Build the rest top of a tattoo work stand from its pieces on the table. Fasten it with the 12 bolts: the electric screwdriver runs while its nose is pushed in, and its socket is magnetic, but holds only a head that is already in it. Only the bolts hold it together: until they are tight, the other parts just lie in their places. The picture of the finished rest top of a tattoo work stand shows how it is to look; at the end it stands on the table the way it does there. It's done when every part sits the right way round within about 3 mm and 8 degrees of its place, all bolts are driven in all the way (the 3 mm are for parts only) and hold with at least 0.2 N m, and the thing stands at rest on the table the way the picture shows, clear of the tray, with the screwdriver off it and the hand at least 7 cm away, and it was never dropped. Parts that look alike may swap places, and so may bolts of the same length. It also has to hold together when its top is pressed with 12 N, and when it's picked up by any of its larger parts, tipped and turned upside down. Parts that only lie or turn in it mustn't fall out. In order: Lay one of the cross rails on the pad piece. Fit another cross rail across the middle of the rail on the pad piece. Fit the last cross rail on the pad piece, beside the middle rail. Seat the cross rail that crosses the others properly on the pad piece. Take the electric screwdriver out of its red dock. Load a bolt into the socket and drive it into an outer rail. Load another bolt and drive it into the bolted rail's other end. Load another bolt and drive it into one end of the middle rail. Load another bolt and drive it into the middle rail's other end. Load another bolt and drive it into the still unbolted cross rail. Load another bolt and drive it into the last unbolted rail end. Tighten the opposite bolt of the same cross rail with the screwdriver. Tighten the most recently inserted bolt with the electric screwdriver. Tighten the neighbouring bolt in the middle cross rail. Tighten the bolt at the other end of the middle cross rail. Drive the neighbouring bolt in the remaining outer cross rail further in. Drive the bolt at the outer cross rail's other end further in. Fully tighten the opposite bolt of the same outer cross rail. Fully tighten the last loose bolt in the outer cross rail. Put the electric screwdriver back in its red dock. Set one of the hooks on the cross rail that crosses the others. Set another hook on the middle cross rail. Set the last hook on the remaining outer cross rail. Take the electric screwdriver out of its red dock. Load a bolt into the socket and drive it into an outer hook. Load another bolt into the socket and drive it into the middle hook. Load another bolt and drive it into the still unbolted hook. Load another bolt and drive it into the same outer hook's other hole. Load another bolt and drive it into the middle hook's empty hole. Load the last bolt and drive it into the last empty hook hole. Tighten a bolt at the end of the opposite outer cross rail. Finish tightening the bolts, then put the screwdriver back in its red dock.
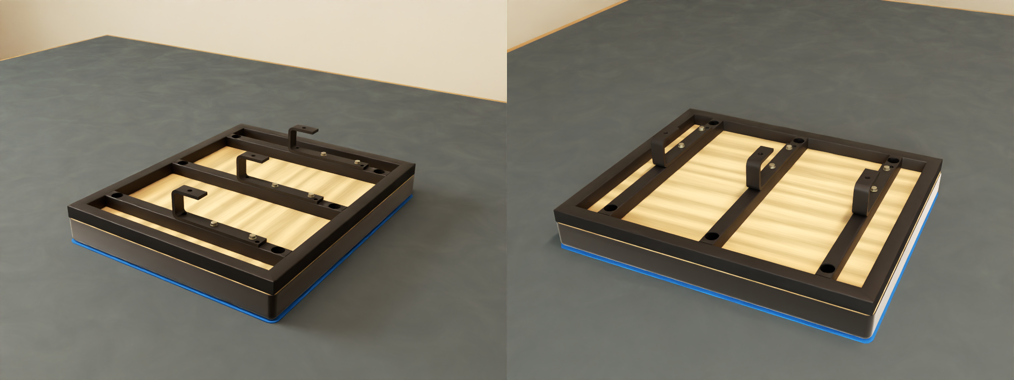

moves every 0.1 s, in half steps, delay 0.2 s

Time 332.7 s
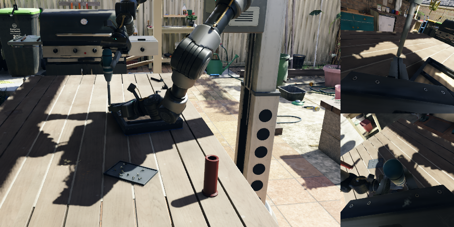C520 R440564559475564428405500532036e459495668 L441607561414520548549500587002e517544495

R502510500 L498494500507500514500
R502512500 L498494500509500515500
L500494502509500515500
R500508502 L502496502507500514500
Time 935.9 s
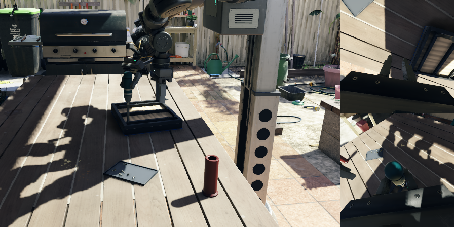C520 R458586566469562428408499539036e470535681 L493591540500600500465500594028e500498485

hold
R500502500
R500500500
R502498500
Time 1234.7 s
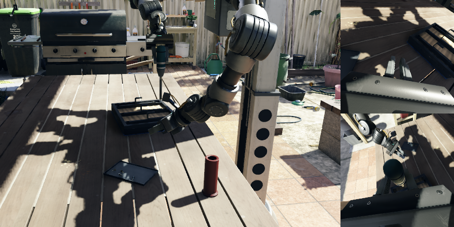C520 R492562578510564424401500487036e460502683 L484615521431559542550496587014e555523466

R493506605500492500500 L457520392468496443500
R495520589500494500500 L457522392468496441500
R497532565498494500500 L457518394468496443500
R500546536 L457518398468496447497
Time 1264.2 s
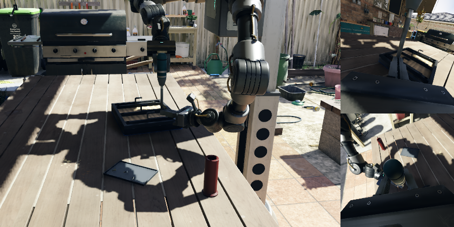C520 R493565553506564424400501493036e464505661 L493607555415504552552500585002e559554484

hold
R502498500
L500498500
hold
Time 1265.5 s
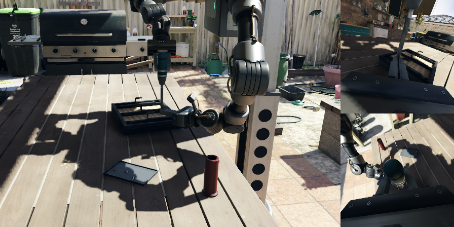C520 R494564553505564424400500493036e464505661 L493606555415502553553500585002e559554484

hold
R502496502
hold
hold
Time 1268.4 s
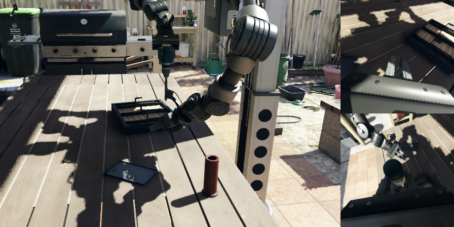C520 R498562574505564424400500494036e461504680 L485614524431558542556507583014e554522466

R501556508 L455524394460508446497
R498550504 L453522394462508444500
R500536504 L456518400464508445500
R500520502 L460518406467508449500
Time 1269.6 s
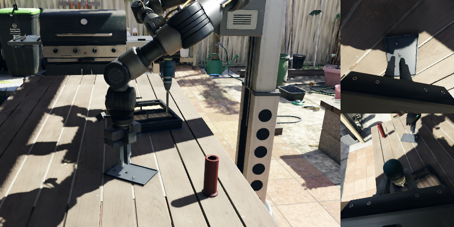C520 R499578580505565424400500493036e464519688 L466625479500600500569500573013e514518479

hold
hold
hold
hold
hold
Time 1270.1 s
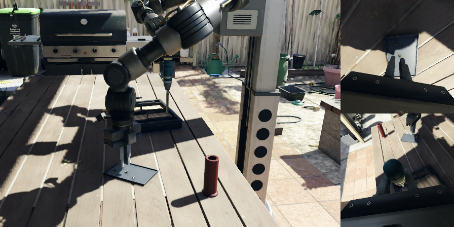C520 R499578580505565424400500493036e464519688 L466625480500600500569500572013e514518479

hold
hold
hold
hold
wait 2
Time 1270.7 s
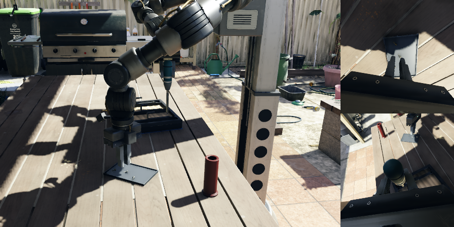C520 R499578580505565424400500493036e464519688 L466625480500600500569500572013e514518479

hold
hold
hold
hold
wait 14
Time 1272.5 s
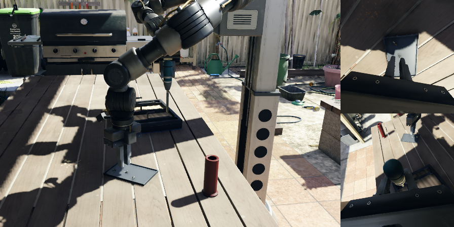C520 R499578580505565424400500493036e464519688 L466625480500600500569500572013e514518479

hold
hold
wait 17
R502504502 L500506500
R502512502498500502500 L500514500
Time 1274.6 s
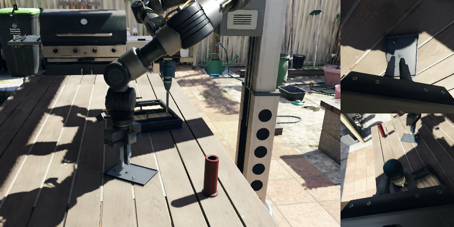C520 R499578580505565424400500493036e464519688 L466625480500600500569500572013e514518479

R502516500e504512502 L500526500
R500512500 L500532498
R502508500 L502530500
R502506502 L502522500
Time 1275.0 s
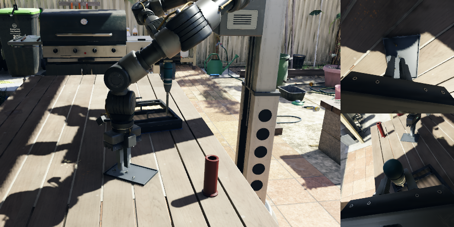C520 R499580580505564424400499493036e465521688 L466630479500600500569500572013e513521481

L502514500
L502516502
L502516500500500500500
hold
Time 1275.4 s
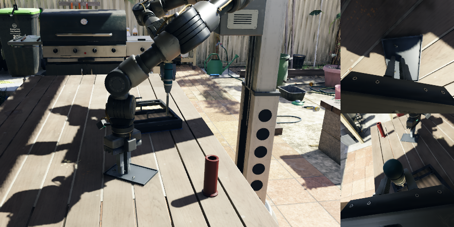C520 R499581581504564423400499493036e466522689 L466631479500600500569500573013e512522482

hold
L504516502500500500497
hold
hold
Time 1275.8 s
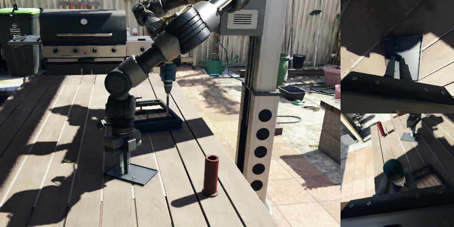C520 R499581581505564423400499493036e466522689 L466631479500600500569500573013e512522482

L502516500
R498500498502500498500 L502516500500500500497
hold
L500514500500500500497
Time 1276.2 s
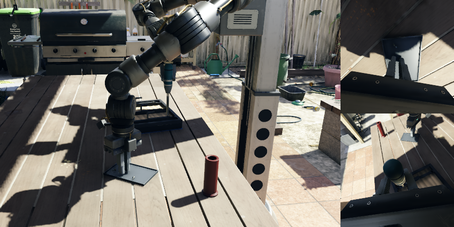C520 R499581581505564423400499493036e466522689 L466631479500600500569500573004e513522482

L500514500
hold
hold
hold
hold
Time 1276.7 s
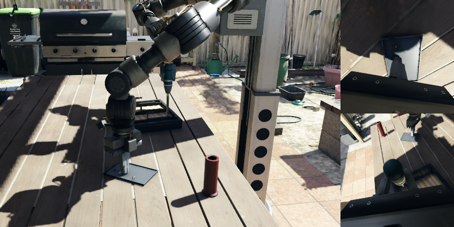C520 R499581581505564423400499493036e466522689 L466632479500600500568500573000e513522482

hold
hold
hold
hold
R498504498
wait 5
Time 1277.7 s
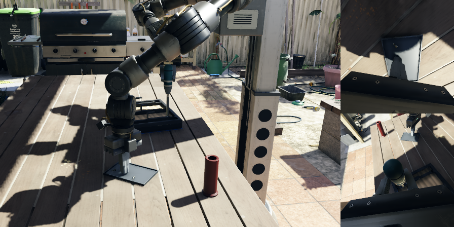C520 R499582581505564423400499493036e466522689 L466632479500600500568500573000e512522482

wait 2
L500514500
hold
L500514500500500500510
hold
R498504498 L500512500
R500506498 L504506500
R500510500 L504496500
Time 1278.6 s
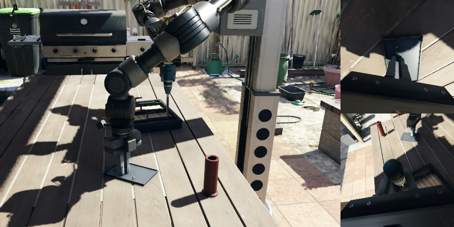C520 R499582581505564423400500493036e466522689 L466632480500600501568499573010e512522482

R500512500 L502482500
R500514500 L500468500
L500458500
L498460500
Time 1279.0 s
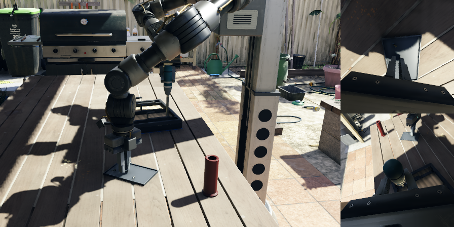C520 R499583580505564424400500493036e466523689 L466629480500600500568500573010e514520480

L500472500
L498482500
hold
R500510500
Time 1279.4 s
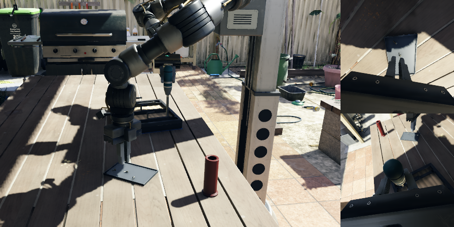C520 R499583580505564423400500493036e466523689 L466623480500600500568500573010e515516478

hold
hold
hold
hold
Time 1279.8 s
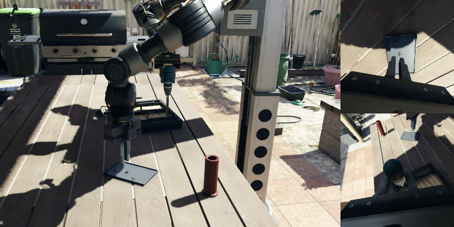C520 R499583580505564423400500493036e466523689 L466622480500600500568500573010e515516478

R500508500
hold
hold
hold
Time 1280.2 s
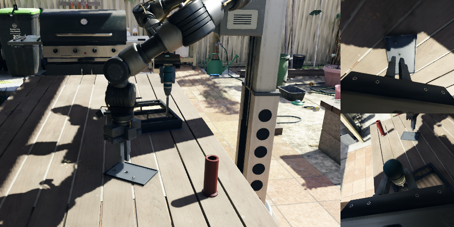C520 R499583580505564424400500493036e466523689 L466622480500600500568500573010e515516478

R500508500
R500504500
R502496500
R502490500
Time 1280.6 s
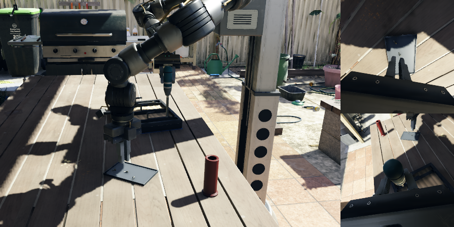C520 R499583580505564424400500493036e466523689 L466622480500600500568500573010e515516478

R500496500
hold
R500500502
hold
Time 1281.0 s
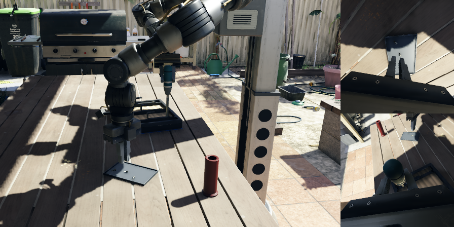C520 R499583580505565424400500493036e466523689 L466622480500600500568500573010e515516478

hold
hold
hold
L500500500
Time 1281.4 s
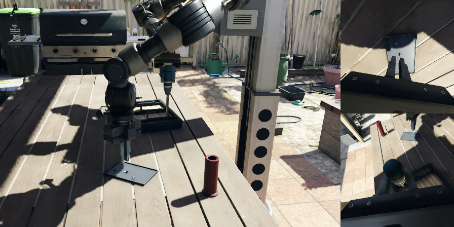C520 R499583580505564424400500493036e466523689 L466622480500600500568500573010e515516478

hold
hold
hold
R500502500
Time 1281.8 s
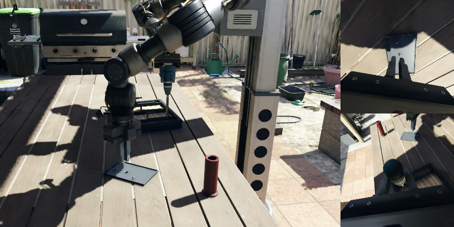C520 R499583580505564424400500493036e466523689 L466622479500600500568500573010e515516478

R500504500
R502506500
R502510500500502500500
R500512500
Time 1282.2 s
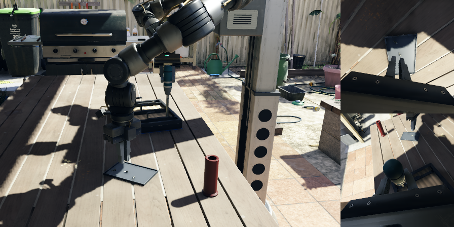C520 R499583580505564424400500493036e466523689 L466622480500600500568500573010e515516478

hold
R500508500
R500508500500502500500
hold
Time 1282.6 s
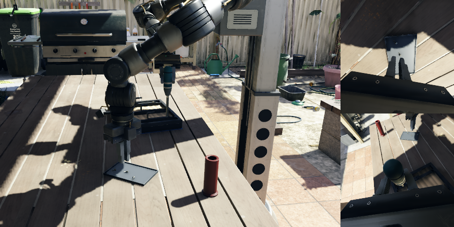C520 R499584580504564423400500494036e466524689 L466622480500600500568500573010e515516478

hold
hold
R500506500502502500500
hold
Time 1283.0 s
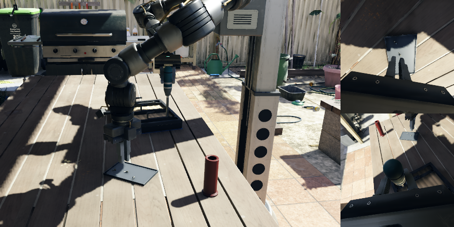C520 R499584580504564423400500495036e467524689 L466622480500600500568500573010e515516478

R500506500500502500500
hold
R500506500500502500500
hold
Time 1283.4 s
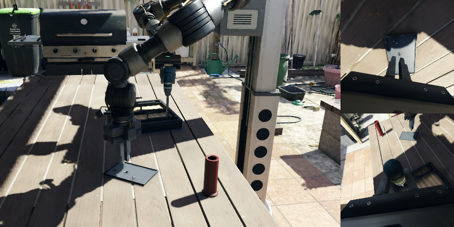C520 R499584580503564423400500496036e467525689 L466622480500600500568500573010e515516478

R500506498502504498500
R500498500500500500500
hold
hold
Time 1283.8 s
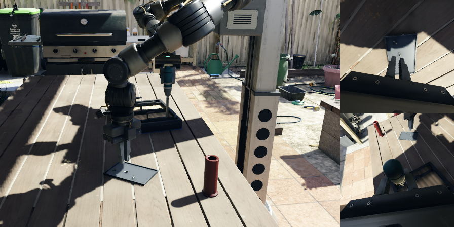C520 R499584580502564423400500497036e467525689 L466622480500600500568500573010e515516478

hold
hold
hold
R500494500
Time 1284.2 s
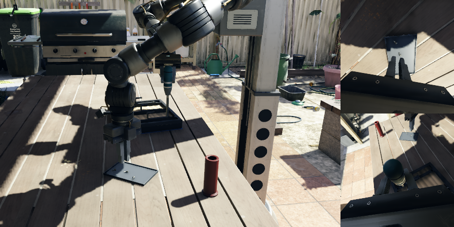C520 R499583580503564423400500496036e467524689 L466622480500600500568500573010e515516478

R500480500
R500478500
R500482500
hold
hold
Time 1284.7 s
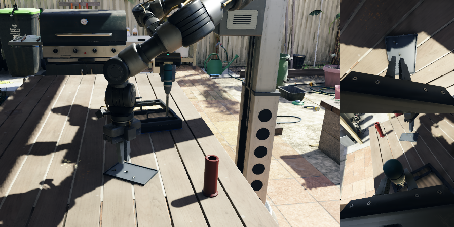C520 R499581580503564423400500496036e466522689 L466622479500600500568500573010e515516478

hold
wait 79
R500494500
R500492500
R500482500
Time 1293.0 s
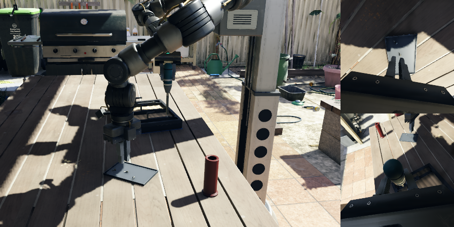C520 R499580580503564423400500496036e466522689 L466622479500600500568500573010e515516478

R502470502
R502452502
R502438500
R500432500
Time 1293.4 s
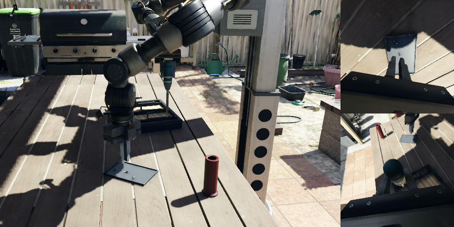C520 R499576580503564423400500496036e465519688 L466622480500600500568500573010e515516478

R500434500
R500446500
R500462500e493456491
R500480500
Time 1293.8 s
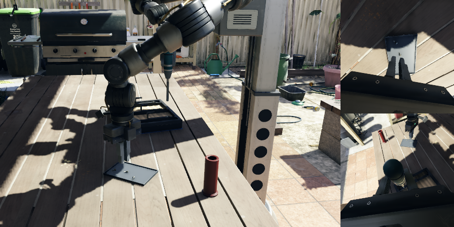C520 R499563580503564423400500496036e461506686 L466622479500600500568500573010e515516478

hold
hold
hold
hold
hold
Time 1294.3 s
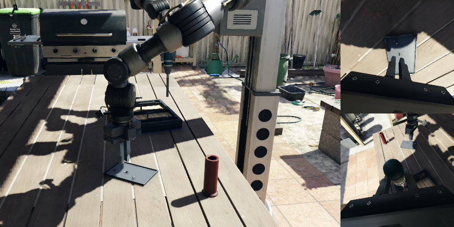C520 R499561580503564423400500496036e461502685 L466622479500600500568500573010e515516478

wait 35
L500498500500498500500
L500498500500490500500
L500494502500478500506
L502492502500456500500
L500488502500436500500
L500486500500418500500
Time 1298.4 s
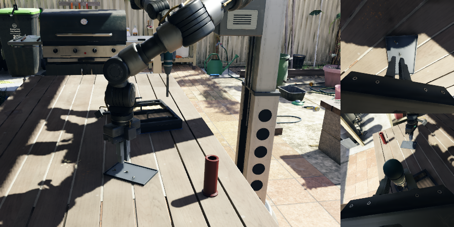C520 R499561580503564423400500496036e461502685 L466622480500600500563500577010e515516478

L498484502500408500497
L500486502500402498500
L500488502500402500500
L500490502500400500500
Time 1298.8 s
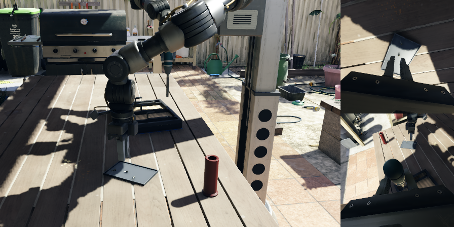C520 R499561580503564423400500496036e461502685 L466619480500600500509500600016e518517477

L502492502500400500500
L498492504500400500500
L500494502500402498500
L498496504500402498500
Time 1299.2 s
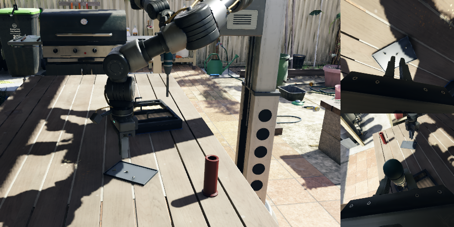C520 R499561580503564423400500496036e461502685 L466617480500600500444499583013e519519476

L500500502500402500500
L498500502500402500500
L500502502500402500500
L498504504500402500500
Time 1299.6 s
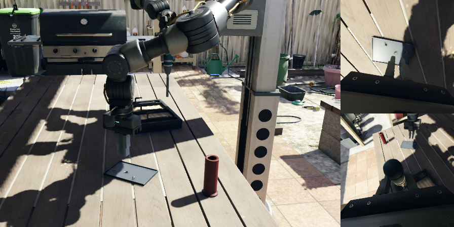C520 R499561580503564423400500496036e461502685 L466617481500600500405500530013e520522477

L500506504500400498500
L500508502500400498500e499510506
L500510502500402500500
L500512502498402500500
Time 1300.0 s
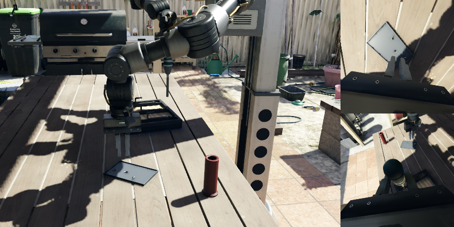C520 R499561580503564423400500496036e461502685 L465618481500600500407501464013e520525478

L500514502500402500500
L500516502500408500500
L500518502500414500500
L500520502500432500500
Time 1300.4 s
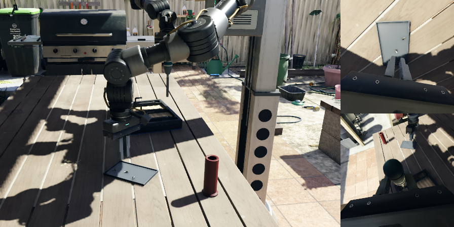C520 R499561580503564423400500496036e461502685 L465620481500600500449500414013e521528480

L500522502500452500500
L500518500500474500500
L498512502
L500504502500498500500
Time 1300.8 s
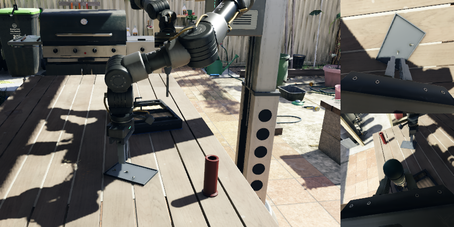C520 R499561580503564423400500496036e461502685 L465624482500600500489500401013e521532482

L500502502
hold
hold
hold
hold
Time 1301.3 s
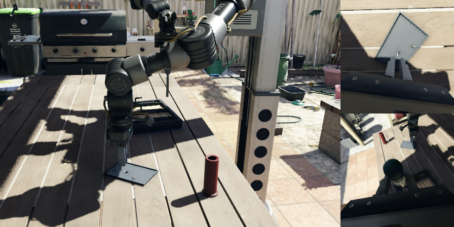C520 R499561580503564423400500496036e461502685 L465626482500600500492500400013e520532482

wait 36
L500502500
L500508500500498500500
L502518500
L502528500498496500500
L500530498
L498524498
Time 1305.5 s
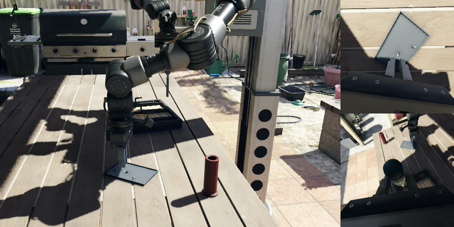C520 R499561580503564423400500496036e461502685 L465628482501600500493500400013e520534483

L500516500500498502500
L500512502
hold
L500502500
